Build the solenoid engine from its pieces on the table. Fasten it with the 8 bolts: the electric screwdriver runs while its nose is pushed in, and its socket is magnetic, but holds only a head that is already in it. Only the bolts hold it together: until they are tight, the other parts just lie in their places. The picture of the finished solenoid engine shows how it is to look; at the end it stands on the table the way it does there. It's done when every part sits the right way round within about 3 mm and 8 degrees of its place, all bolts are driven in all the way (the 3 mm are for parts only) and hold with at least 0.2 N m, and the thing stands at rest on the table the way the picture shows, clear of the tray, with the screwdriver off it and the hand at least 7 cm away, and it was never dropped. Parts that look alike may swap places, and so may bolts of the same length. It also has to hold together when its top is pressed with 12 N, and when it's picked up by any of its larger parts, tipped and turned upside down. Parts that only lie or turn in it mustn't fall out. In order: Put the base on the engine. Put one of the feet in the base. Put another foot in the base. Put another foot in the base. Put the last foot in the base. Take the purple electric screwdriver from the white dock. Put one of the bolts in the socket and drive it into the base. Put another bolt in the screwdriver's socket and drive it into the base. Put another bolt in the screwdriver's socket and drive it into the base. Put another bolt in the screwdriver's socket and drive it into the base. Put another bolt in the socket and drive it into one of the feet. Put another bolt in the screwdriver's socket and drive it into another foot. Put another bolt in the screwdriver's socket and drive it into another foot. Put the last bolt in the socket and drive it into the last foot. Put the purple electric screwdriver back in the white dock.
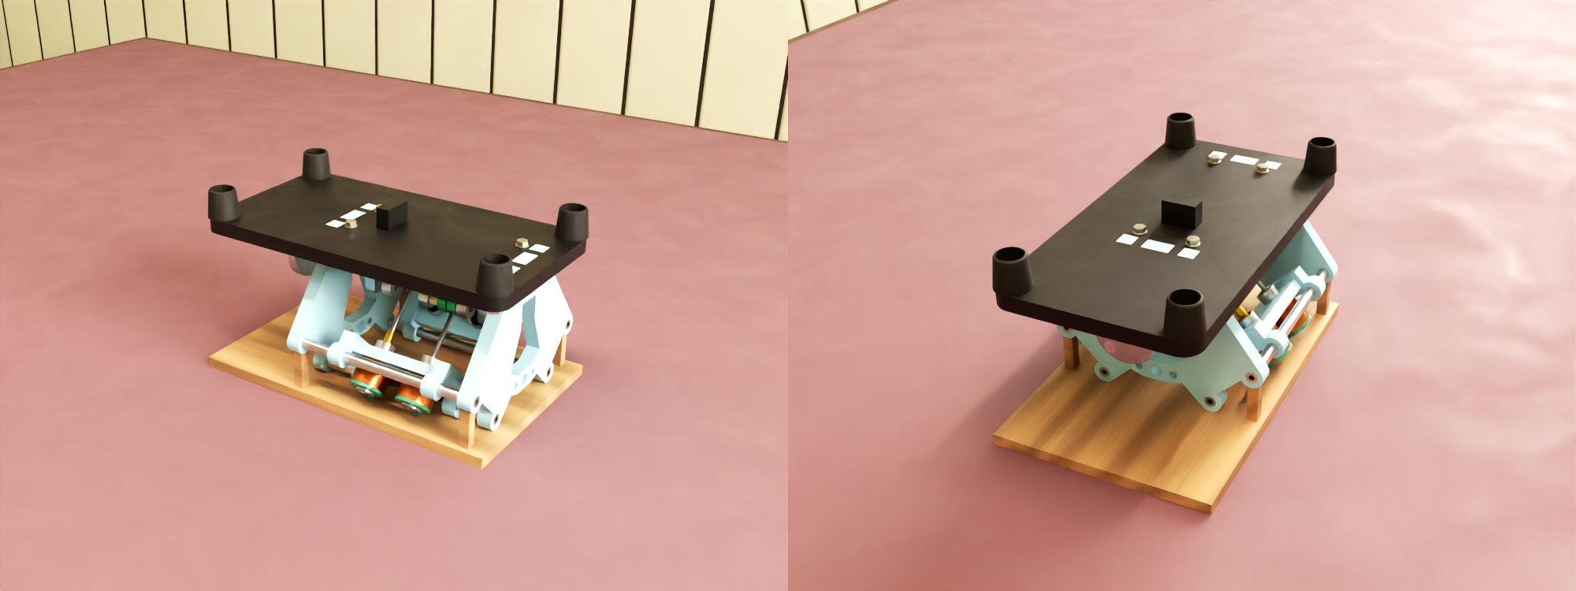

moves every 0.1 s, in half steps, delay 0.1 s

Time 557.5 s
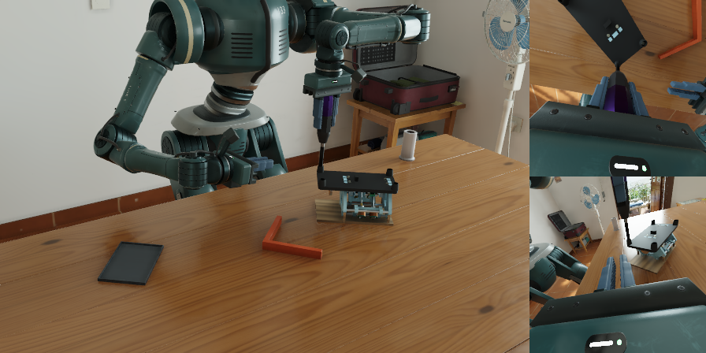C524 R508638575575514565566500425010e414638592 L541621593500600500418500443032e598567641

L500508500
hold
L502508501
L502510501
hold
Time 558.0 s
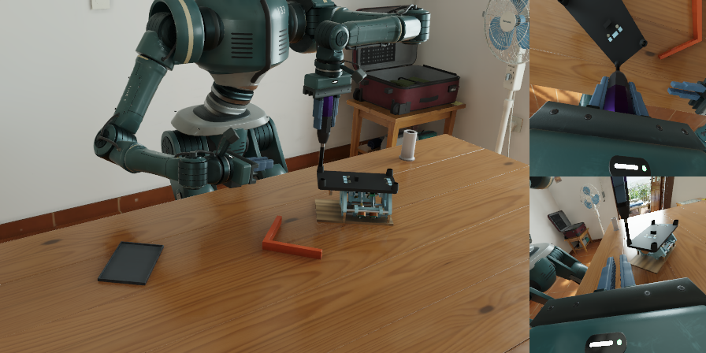C524 R508638575575514565566500425010e414638592 L541621593500600500418499443032e598567642

hold
hold
hold
hold
hold
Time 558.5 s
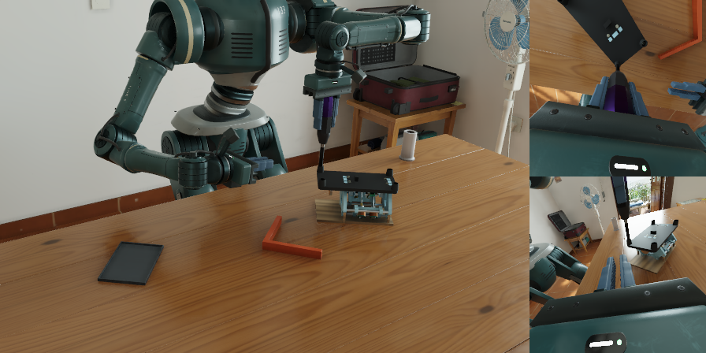C524 R508638575575514565566500425010e414638592 L541621593500600500418499443032e598567642

hold
L500510500
hold
hold
hold
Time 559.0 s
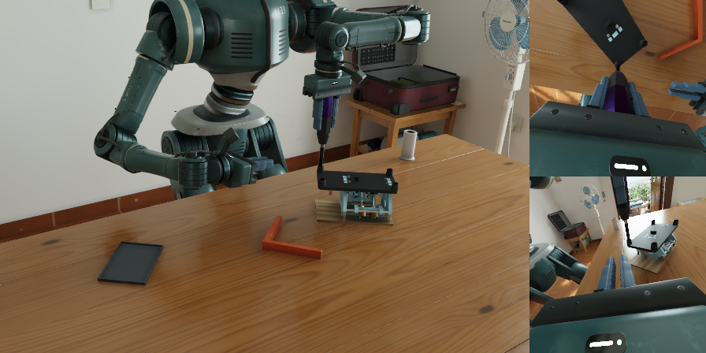C524 R508638575575514565566500425010e414638592 L541622593500600500418500443032e598567641

hold
hold
hold
Le501544498
R506500497e507500495
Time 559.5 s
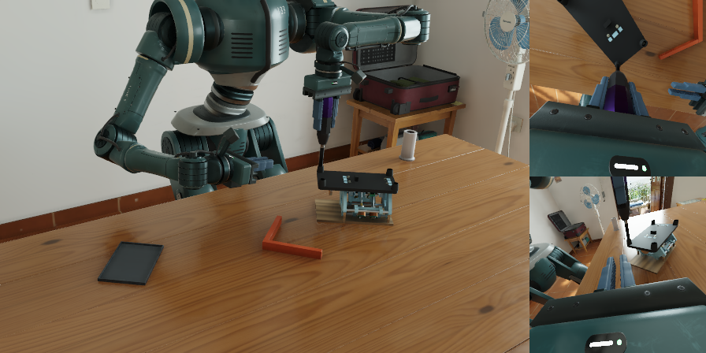C524 R508638575574514565566500425010e414638592 L541622593500600500418500443032e598567641

R516498493499496502490 L502508501e502518501
R534502489496492503500e538492473
R556506481495490504500
R574502475493488508500
R584504473492486509500
